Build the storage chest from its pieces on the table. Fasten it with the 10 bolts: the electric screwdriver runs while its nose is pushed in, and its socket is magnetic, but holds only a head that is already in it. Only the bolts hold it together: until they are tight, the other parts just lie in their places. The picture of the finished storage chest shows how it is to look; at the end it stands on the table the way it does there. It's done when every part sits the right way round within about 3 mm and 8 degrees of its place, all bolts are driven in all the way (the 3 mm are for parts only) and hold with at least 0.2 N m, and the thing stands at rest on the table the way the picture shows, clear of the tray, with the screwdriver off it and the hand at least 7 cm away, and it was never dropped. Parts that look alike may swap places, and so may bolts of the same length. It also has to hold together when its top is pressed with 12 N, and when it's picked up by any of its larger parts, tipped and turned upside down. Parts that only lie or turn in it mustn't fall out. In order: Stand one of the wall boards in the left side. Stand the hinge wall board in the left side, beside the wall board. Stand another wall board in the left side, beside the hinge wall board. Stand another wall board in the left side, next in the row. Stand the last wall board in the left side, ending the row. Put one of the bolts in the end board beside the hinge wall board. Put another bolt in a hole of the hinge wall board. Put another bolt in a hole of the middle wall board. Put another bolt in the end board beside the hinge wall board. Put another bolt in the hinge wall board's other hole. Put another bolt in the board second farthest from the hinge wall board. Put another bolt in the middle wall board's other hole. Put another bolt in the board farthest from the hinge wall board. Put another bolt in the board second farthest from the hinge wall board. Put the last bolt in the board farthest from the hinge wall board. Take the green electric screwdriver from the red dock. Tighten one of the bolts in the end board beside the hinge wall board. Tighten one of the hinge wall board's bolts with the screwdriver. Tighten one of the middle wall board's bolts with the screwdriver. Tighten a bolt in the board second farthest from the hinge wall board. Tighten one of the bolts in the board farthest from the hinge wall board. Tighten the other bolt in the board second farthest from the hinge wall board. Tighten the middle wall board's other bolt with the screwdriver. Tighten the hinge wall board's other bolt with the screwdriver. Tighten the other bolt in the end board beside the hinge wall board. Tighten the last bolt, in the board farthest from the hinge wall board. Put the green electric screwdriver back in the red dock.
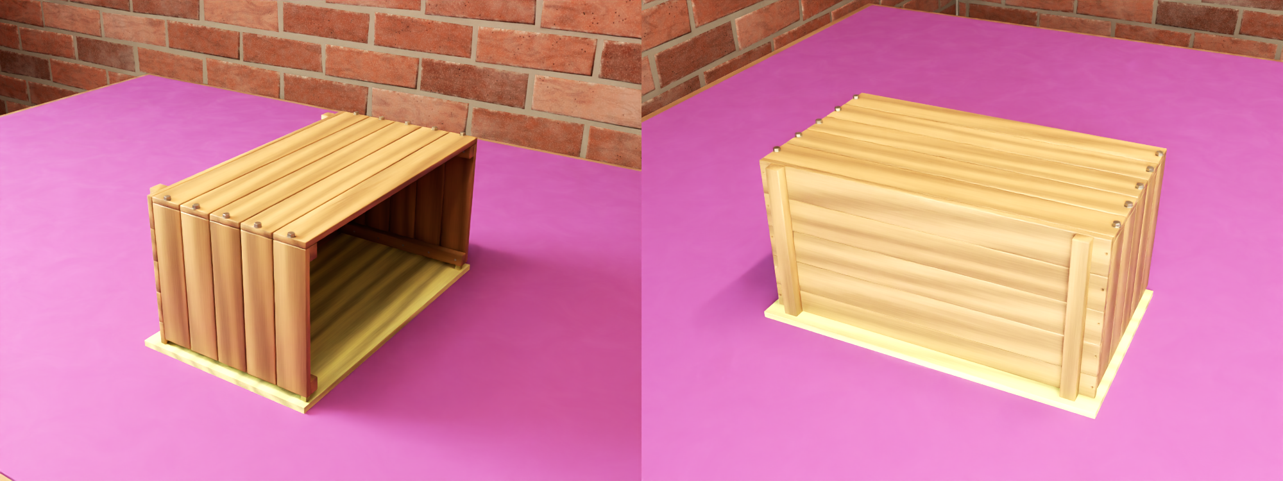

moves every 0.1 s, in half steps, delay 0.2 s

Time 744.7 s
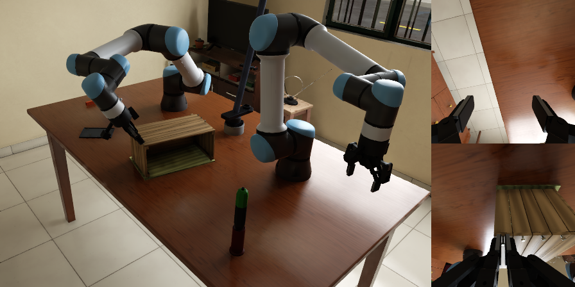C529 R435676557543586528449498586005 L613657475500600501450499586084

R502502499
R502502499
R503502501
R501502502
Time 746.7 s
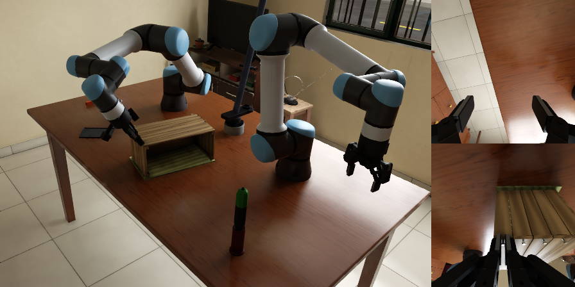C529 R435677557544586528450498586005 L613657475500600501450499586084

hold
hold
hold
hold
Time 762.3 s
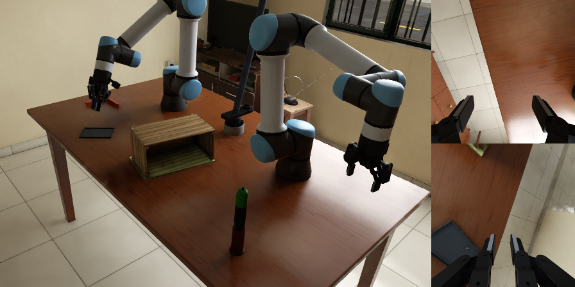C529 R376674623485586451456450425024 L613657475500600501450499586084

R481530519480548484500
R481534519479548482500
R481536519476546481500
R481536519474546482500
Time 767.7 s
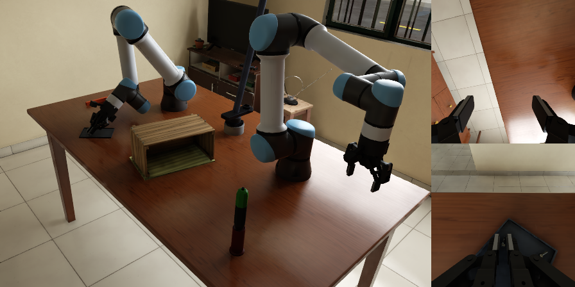C529 R359714642444565449433500574011 L613657475500600501450499586084

hold
R500500500
hold
hold
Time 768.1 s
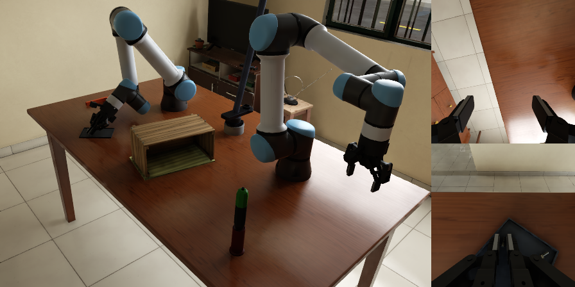C529 R359715641444565449433500574011 L613657475500600501450499586084

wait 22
R499500503
R496502505
R496502505
R497502504500496500500
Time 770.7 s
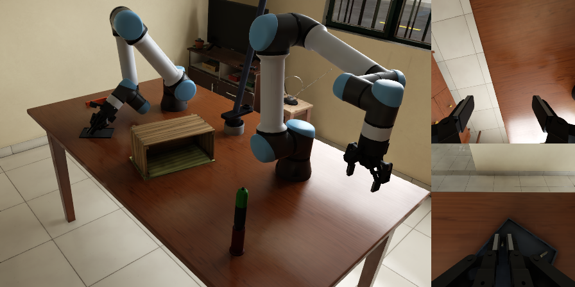C529 R359715642444565449433500574011 L613657475500600501450499586084

R497502504500492500500
R496502505500490500500
hold
hold
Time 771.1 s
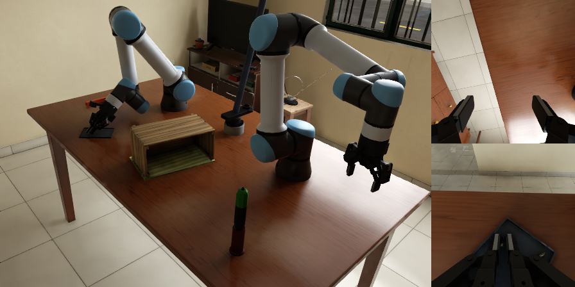C529 R359715643446564446429500570010 L613657475500600501450499586084

hold
R500502500
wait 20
R500502500500500500503
R500502500500500500497
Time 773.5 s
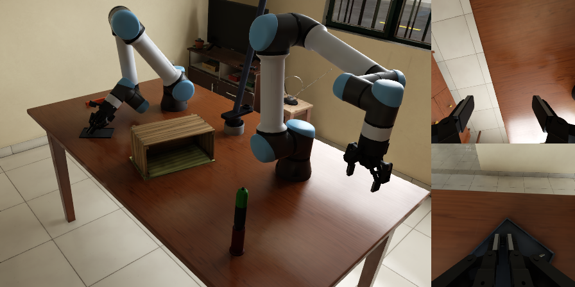C529 R358715643446564445429500570011 L613657475500600501450499586084

hold
R500498500
R500502500
hold
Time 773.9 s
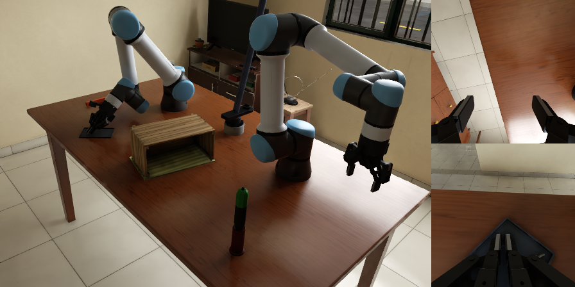C529 R358715643446564445428500570006 L613657475500600501450499586084

hold
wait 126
R499496498
R499488498
R502472499
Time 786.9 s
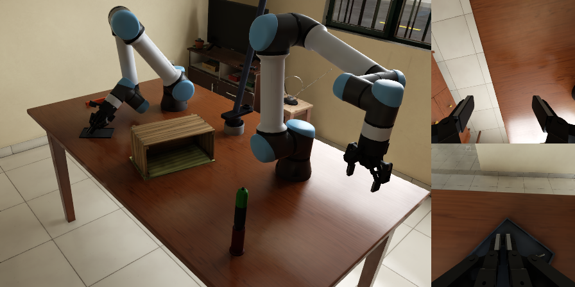C529 R358714643446564445429500570006 L613657475500600501450499586084

R506456499503496501500
R513442495506490503500
R527434492514482508500
R540424490519474514500
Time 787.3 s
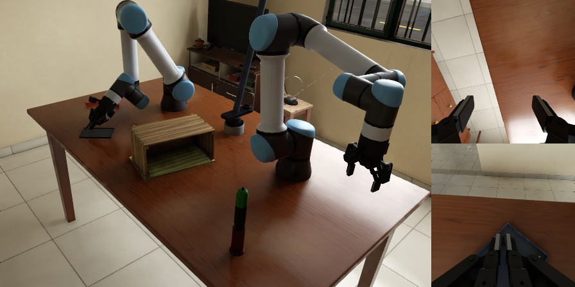C529 R360706642447565445426498567006 L613657475500600501450499586084

R551418488523468517500
R557412487526464518500
R557410487527462517500
R557412487527462517500
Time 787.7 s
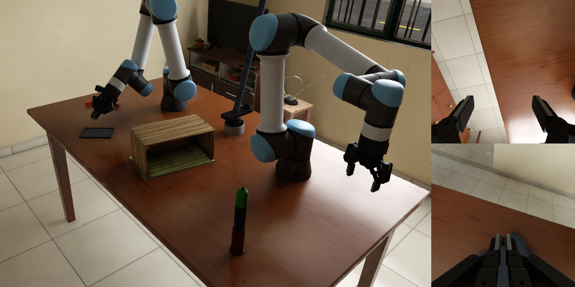C529 R369690640451567444416481550006 L613657475500600501450499586084

R559412486528460519500
R565420485528460519500
R574430480528458519500
R583440477529458520500
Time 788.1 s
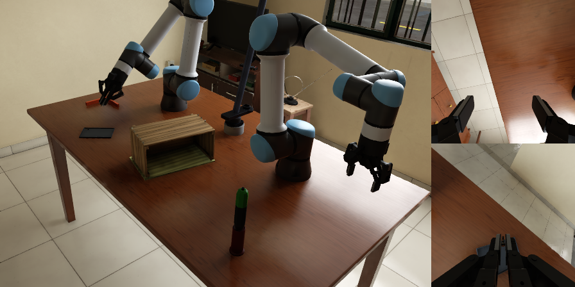C529 R381671637458571444410460518006 L613657475500600501450499586084

R590454478529458520500
R595466478529458520500
R597478477527460520500
R598486476526462518500
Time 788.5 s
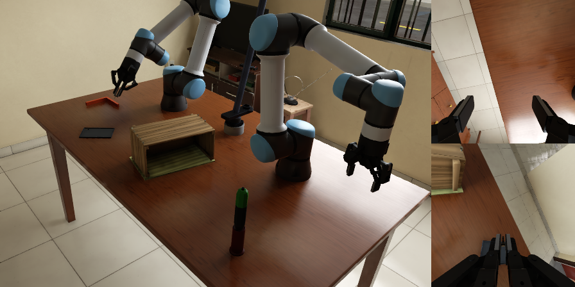C529 R400660632463577448418446479006 L613657475500600501450499586084

R600490475527462520500
R601494472527460520500
R603496471526460518500
R602498474526462518500
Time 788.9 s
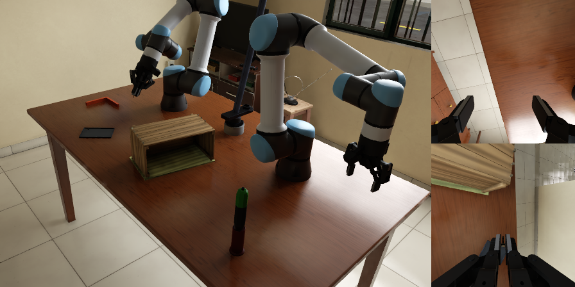C529 R422657627465581453438443446006 L613657475500600501450499586084

R601502472526462518500
R601504472527460520500
R603506471527460520500
R604506473526460518500
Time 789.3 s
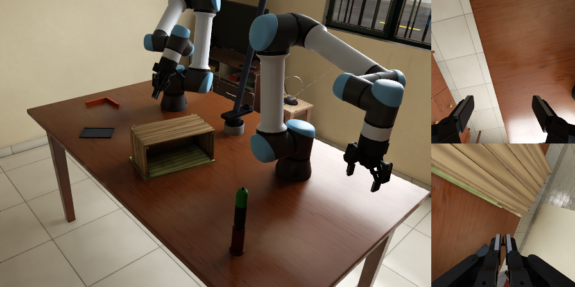C529 R447657620465585461470450418006 L613657475500600501450499586084

R600508475527462517500
R602510474528460519500
R602516474526460518500
R600522475526462518500
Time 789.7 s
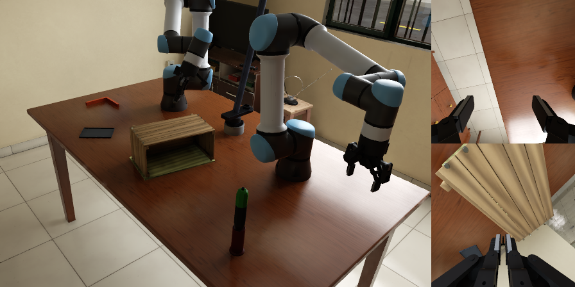C529 R466658615463587468499465406006 L613657475500600501450499586084

R596530475526462518500
R592534477526462518500
R581532481522466515500
R566532482518472513500
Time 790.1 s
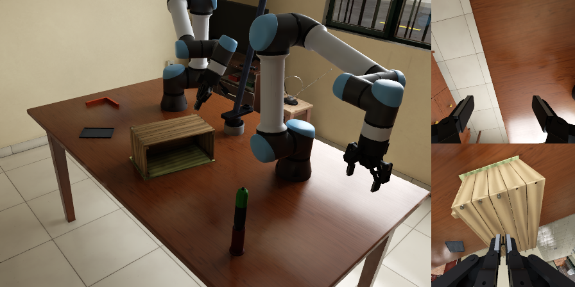C529 R488663610459587474531486406006 L613657475500600501450499586084

R548536487514480508500
R527534492506488503500
R511526496
R503520501500498500500
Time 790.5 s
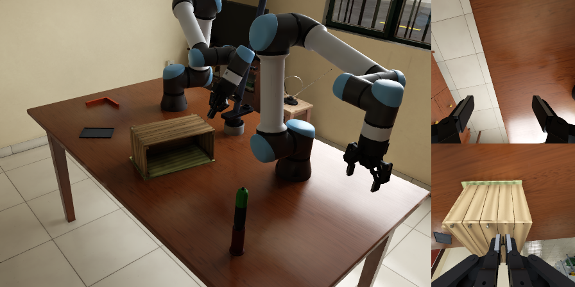C529 R502671606455586477549502413006 L613657475500600501450499586084

hold
R500502500
hold
hold
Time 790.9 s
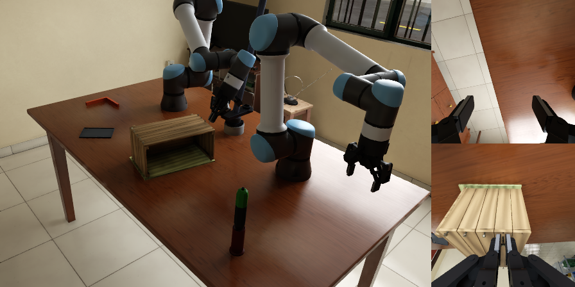C529 R502674606455586476550502413006 L613657475500600501450499586084

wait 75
R499504498
R499508498
R498508501
R498506501
R499504498
